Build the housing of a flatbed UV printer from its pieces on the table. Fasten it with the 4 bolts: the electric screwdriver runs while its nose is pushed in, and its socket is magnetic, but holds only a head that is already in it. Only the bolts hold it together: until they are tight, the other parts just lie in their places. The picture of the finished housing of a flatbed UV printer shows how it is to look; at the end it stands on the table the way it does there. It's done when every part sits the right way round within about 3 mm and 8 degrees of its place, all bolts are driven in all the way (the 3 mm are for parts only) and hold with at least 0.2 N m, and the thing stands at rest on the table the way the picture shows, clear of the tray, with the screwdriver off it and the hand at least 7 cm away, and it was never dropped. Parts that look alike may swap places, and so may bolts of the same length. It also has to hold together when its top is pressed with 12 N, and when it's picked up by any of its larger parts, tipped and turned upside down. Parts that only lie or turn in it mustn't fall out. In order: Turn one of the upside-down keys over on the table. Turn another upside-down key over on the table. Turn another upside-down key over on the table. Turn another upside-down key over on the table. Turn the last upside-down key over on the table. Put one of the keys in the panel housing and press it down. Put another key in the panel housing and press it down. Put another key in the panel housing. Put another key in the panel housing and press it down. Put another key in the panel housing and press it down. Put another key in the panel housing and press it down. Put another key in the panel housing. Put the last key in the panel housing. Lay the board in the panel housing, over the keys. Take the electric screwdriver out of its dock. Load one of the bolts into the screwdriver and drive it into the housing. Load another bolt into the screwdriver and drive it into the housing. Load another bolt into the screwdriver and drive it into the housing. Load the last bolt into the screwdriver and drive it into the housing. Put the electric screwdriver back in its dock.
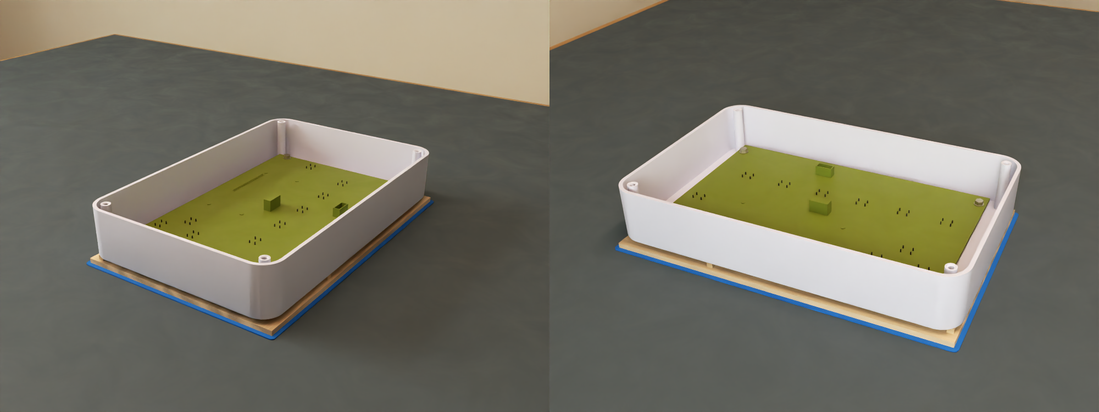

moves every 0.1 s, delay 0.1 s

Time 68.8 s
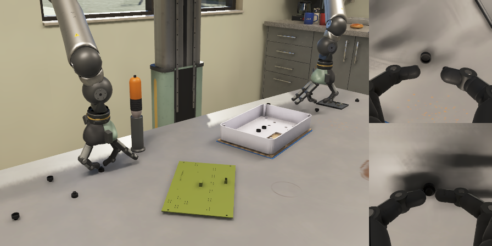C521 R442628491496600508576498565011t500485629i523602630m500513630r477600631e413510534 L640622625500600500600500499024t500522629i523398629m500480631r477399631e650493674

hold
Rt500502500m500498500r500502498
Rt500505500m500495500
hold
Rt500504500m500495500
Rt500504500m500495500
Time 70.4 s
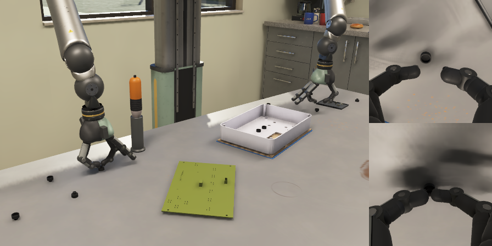C521 R441627491512599494576495565002t500488629i523593637m500508631r477592637e404498539 L640622625500600500600500499024t500522629i523398629m500480631r477399631e650493674

R499498502488501486500i500498501r500497502
R498499502488501486500i500498501r500497502
R498499502488501486500i500497501r500497502
R497499503488502486500i500497502
R497500503489502487500i500497502
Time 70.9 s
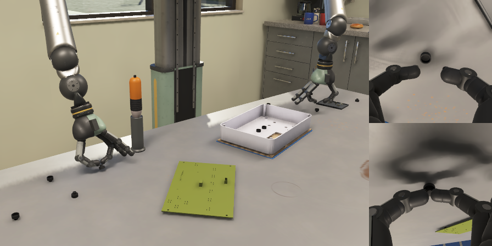C521 R441626492536589473575490565002t500489629i523588639m500508631r477589640e398499552 L640622625500600500600500499024t500522629i523398629m500480631r477399631e650493674

R498501503490502489500
R499501503493501492500
R498501503496500495500r500499500
R496502504498500497500m500496497
R495504507r500499500
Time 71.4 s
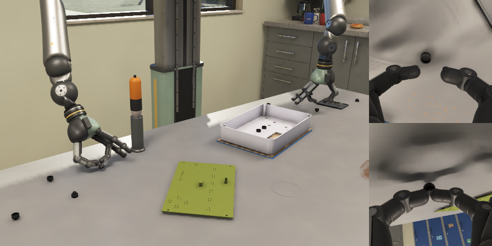C521 R440627492548579461574487565002t500489629i523586641m500508631r477588640e397504560 L640622625500600500600500499024t500522629i523398629m500480631r477399631e650493673

R493504508
R494503507t500502499m500497498
Rt500501500m500499500
Rt500499500m500500501
Rm500501500
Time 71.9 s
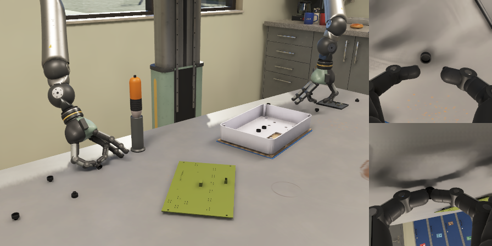C521 R438628495549578461575486565002t500489629i523586641m500508631r477587640e397505562 L640622625500600500600500499024t500522629i523398629m500480631r477399631e650493673

Rt500498500m500502500
Rt500498500
Rt500496500m500504500
Rt500493500i500505497m500508500r500507496
Rt500491501i500510493m500510500r500510494
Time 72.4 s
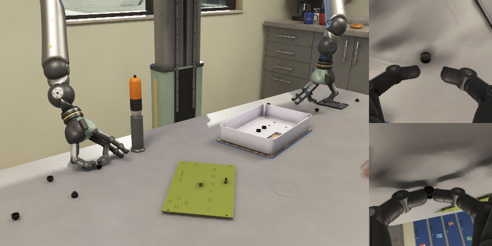C521 R438628495549578461575486565008t500486629i523587641m500511631r477587640e397505562 L640622625500600500600500499024t500522629i523398629m500480631r477399631e650493674

Rt500494500i500512491r500511493
Ri500512491r500509493
hold
Rr500503497
Rr500503497
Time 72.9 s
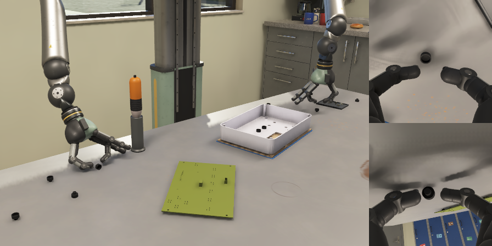C521 R438628495549578461575486565024t500479629i523603629m500520631r477599632e397505562 L640622625500600500600500499024t500522629i523397629m500480631r477399631e650493674

Rr500504497
hold
R499499501r500503497
Rr500501499
R500497501
R500491500500500501500
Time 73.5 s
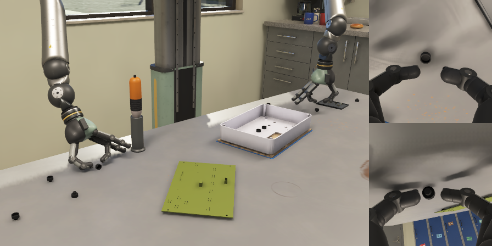C521 R438628495549578461575486565024t500478629i523603629m500520631r477603629e397505562 L640622625500600500600500499024t500522629i523398629m500480631r477399631e650493674

R500487499502500503500
R500490499505500507500
R501494498508499511500
R501495496510499513500
R501495495510499513500
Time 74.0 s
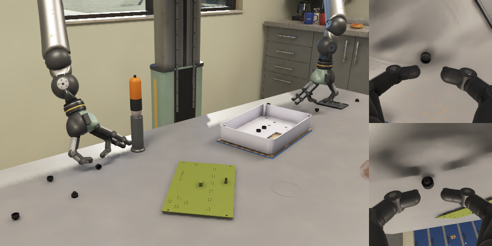C521 R438624495538587469576490565024t500478629i523603629m500520631r477603629e396497556 L640622625500600500600500499024t500522629i523398629m500480631r477399631e650493673

R501496496510499513500
R502496496511499514500
R501496497511499514500
R501495496511499513500
R500495496510499512500
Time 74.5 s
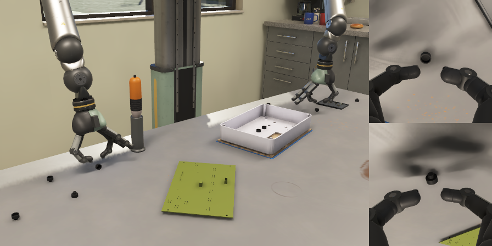C521 R438623492515598488576496565024t500478629i523603629m500520631r477603629e401490539 L640622625500600500600500499024t500522629i523398629m500480631r477399631e650493674

R499495496509499511500
R500496498507499508500
R501498500504499505500
hold
hold
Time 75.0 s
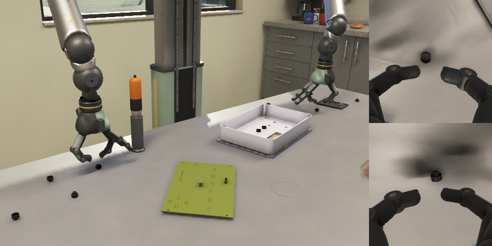C521 R438621491501600500575500566024t500478629i523603629m500520631r477603629e407495534 L640622625500600500600500499024t500522629i523398629m500480631r477399631e650493674

hold
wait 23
R500499500
R499504496
R499511492
R500514493
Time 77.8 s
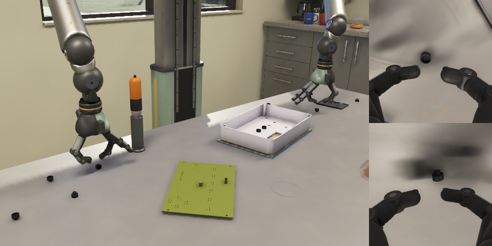C521 R438623489500600500575500566024t500478629i523603629m500520631r477603629e407497534 L640622625500600500600500499024t500522629i523398629m500480631r477399631e650493674

R500513496
R497508502
R495502506
R493499507
R493499507
